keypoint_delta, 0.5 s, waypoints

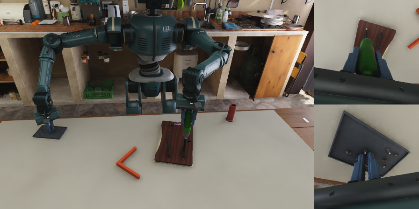R -562 762 891, -8 99 10, -79 0 -62, 8. L 142 549 706, 0 100 -1, -99 0 11, 33. Base. Camera 1543, 1 55 83, 100 -2 0

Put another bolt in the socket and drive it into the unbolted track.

R500507500503500503496500497 L500499500532500497467500504 B500500500
